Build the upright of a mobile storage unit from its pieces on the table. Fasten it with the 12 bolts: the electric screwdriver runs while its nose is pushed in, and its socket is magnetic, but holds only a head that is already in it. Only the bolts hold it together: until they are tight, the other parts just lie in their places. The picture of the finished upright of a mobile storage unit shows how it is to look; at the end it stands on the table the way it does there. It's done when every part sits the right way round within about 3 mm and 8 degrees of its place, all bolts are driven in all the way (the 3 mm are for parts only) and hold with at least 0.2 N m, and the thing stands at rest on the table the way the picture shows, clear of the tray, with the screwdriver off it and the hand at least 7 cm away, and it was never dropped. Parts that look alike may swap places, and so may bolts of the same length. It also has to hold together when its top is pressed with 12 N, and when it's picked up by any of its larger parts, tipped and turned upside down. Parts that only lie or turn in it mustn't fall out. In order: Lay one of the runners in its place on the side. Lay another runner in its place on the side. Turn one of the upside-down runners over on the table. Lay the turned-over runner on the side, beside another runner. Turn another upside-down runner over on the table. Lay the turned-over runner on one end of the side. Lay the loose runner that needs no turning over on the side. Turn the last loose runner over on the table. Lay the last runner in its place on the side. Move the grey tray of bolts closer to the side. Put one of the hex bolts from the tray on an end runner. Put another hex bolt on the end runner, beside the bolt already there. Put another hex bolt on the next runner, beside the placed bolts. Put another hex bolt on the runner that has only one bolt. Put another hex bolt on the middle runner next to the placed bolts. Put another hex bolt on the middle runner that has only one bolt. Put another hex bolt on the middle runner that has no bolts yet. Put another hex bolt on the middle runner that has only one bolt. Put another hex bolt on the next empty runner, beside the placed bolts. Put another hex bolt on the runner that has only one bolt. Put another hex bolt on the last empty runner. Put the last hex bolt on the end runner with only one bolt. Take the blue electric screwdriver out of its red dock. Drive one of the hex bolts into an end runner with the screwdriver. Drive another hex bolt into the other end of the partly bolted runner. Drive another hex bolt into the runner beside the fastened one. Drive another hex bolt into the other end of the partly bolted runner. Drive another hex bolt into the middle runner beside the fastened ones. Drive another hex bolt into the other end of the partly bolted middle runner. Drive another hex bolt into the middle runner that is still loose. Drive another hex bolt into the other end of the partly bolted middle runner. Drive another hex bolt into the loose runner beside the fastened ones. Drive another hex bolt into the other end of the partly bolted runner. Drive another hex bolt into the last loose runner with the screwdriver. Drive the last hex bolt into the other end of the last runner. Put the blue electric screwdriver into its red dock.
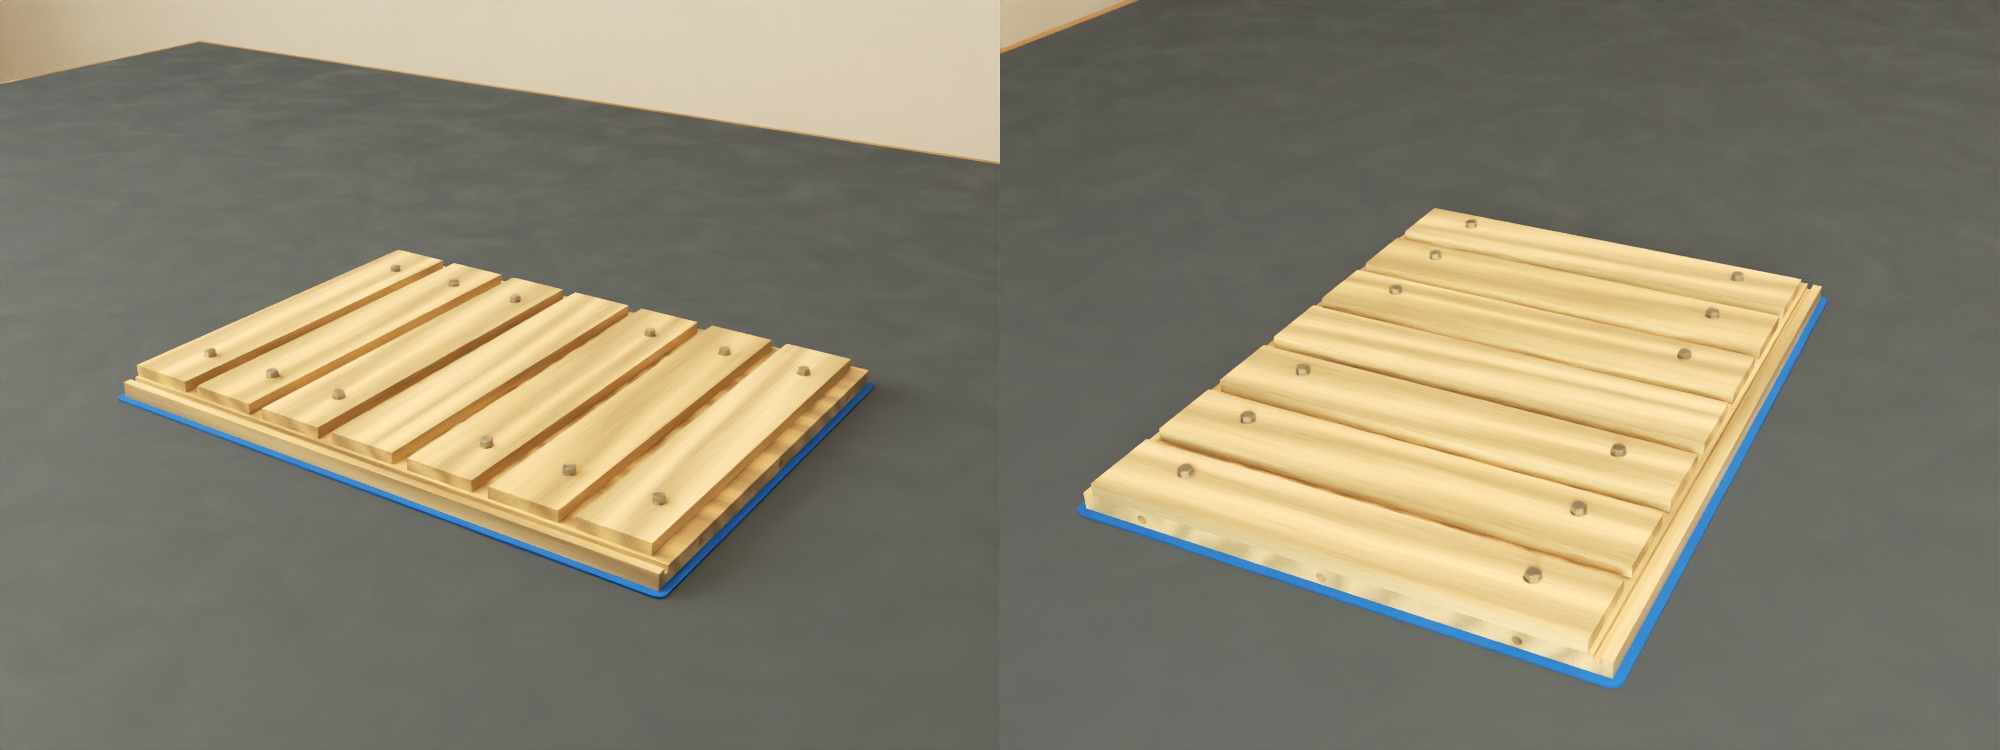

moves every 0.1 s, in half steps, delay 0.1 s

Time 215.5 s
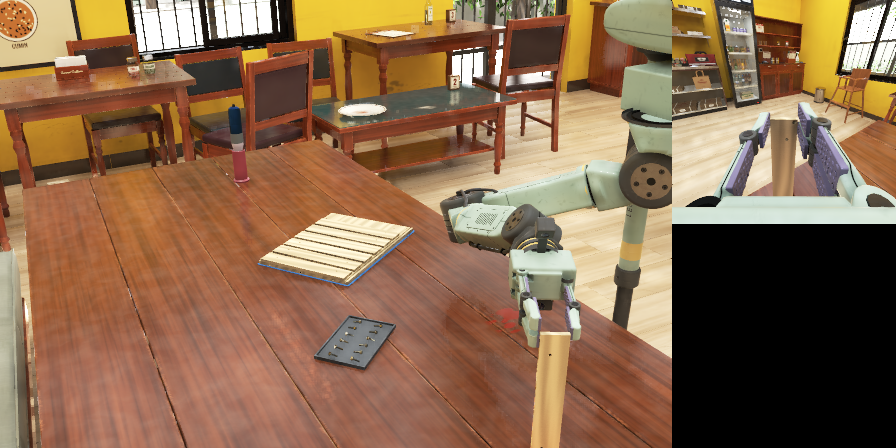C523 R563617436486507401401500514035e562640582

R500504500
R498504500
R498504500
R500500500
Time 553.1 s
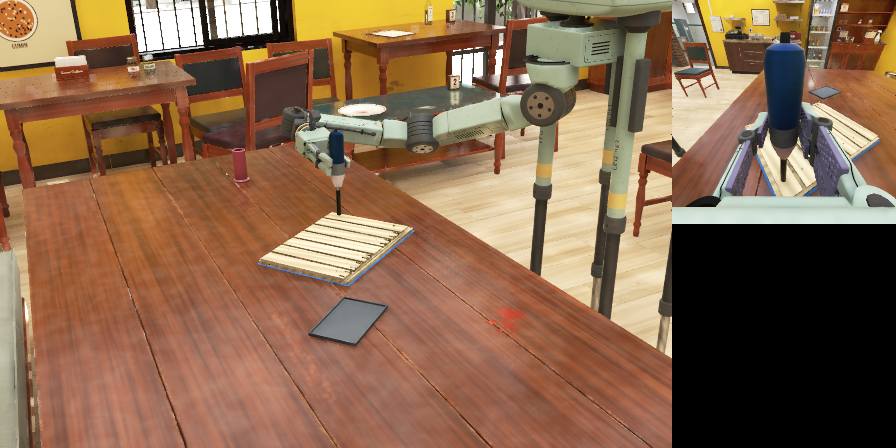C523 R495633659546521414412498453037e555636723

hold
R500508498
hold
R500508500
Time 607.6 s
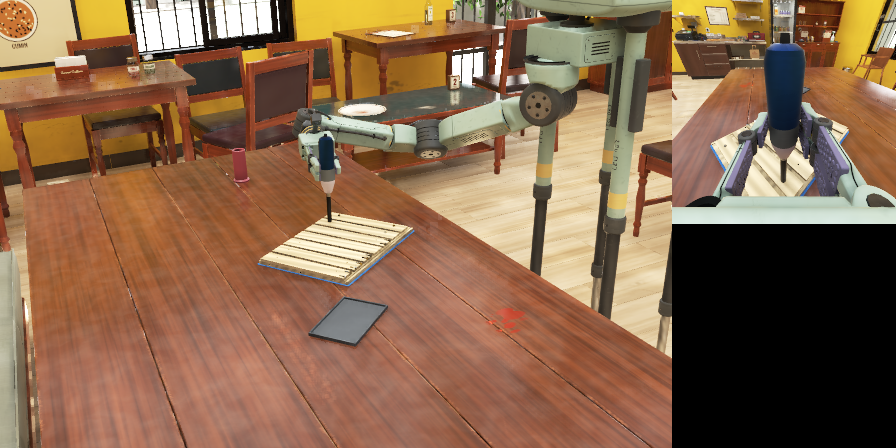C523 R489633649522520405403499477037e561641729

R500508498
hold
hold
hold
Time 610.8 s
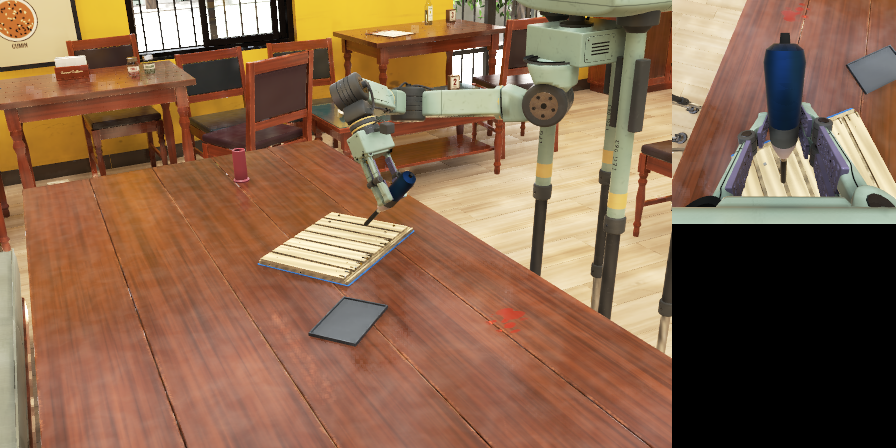C523 R529637605531587461423499436037e542607707

R582540453531476530500
R581546459530476532500
R573552467528476535500
R562558474526478533500
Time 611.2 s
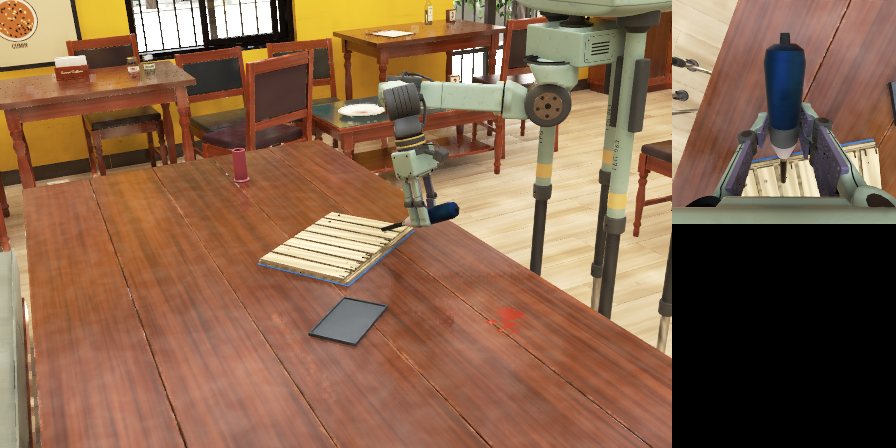C523 R547647595513599488436499423037e539596689

R545556484521482528500
R532550495516486523500
R515534503512490516500
R505520505506494507500
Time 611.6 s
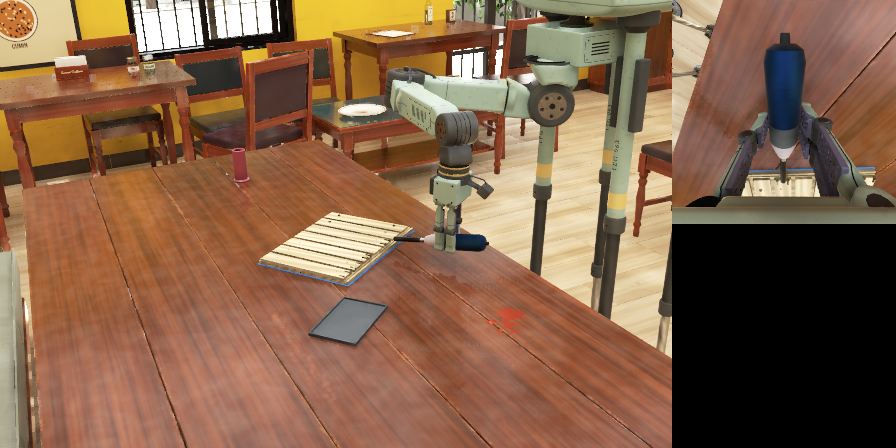C523 R556659592493600503447499415037e539593677

R502508502502498502500
hold
hold
hold
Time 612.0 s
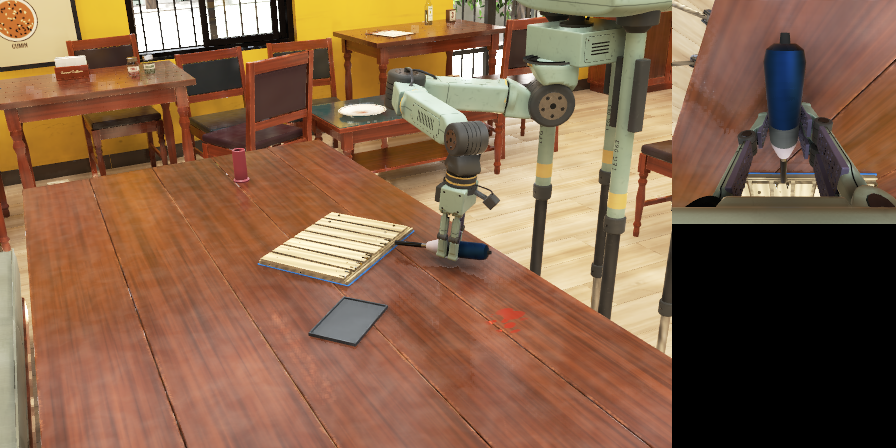C523 R556661592491599505448500414037e539593676

hold
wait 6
Re502482500
Re508454498
Re513434495
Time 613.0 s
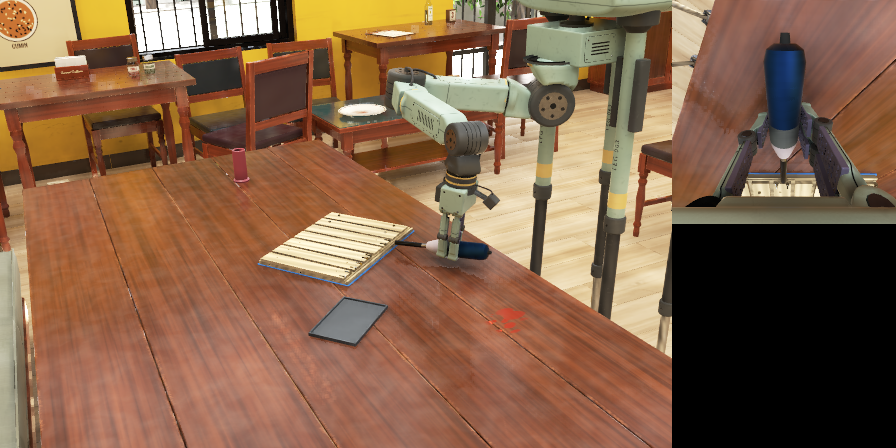C523 R556661592491599505448500414037e540589676

Re517430492
Re521430491
Re524430488
Re526434486
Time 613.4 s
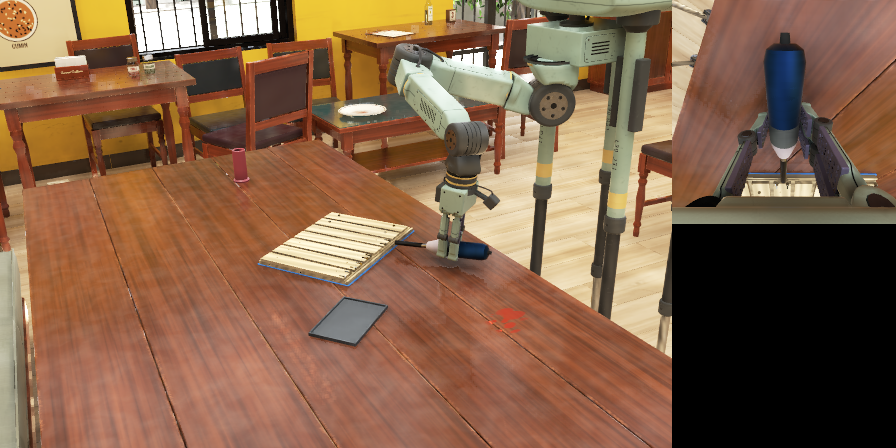C523 R556661592491599505448500414037e544574674

Re520452489
hold
hold
hold
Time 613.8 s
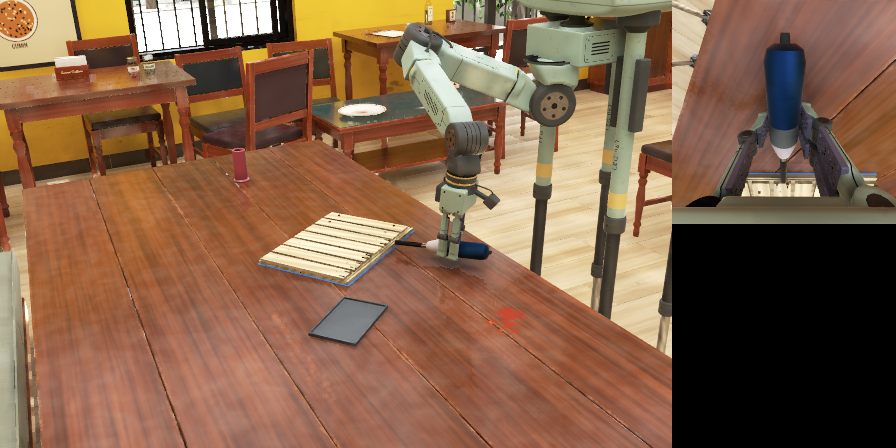C523 R556661592491599505448500414037e547568672

hold
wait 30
R499498504
R500498510e496508511
R499498515e492516518
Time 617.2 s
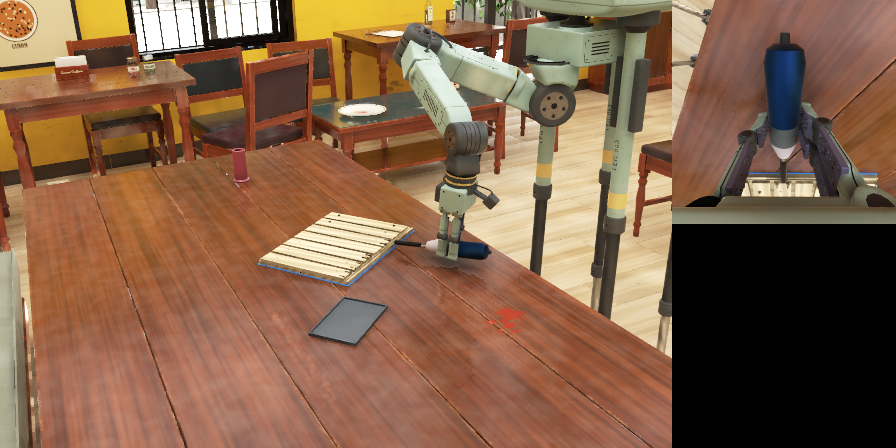C523 R556661593491599505448500414037e546569673

R498498519e491518523
R494500518e493516522
R493500514e491518516
R494498508e491520514
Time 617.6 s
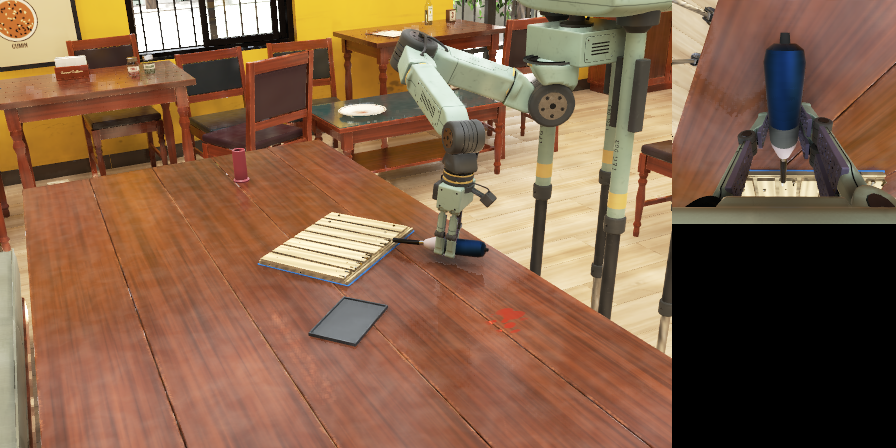C523 R555661597491599505448500414037e544573678

R491498506e492520512
R493500504
R495498503
hold
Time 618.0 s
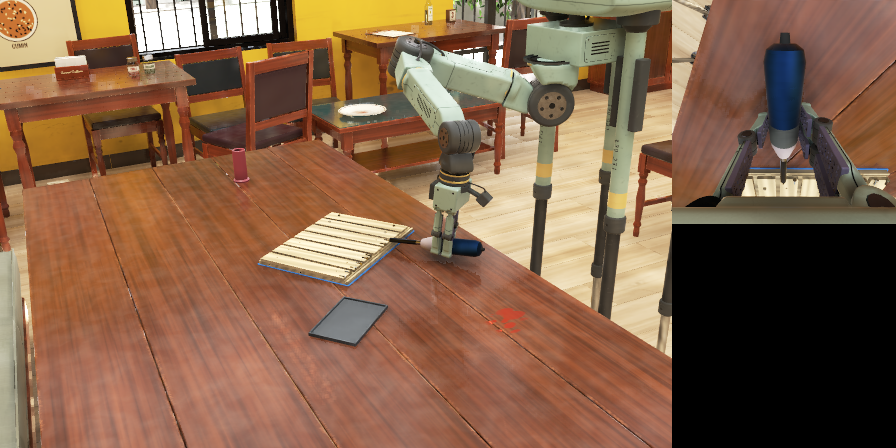C523 R554662598491599505448500414037e543576680

R498498502500500502500
hold
hold
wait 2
R496498501
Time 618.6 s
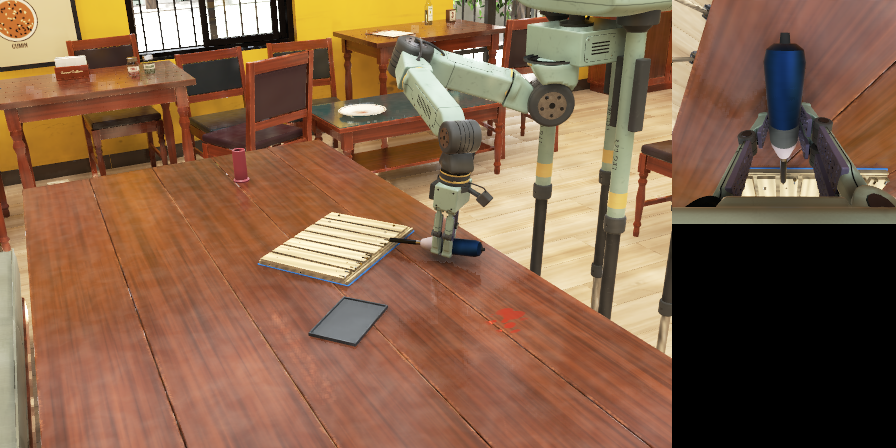C523 R554662598491599505449500414037e543576680

R494498499
R496500501
R499500506
R499500504
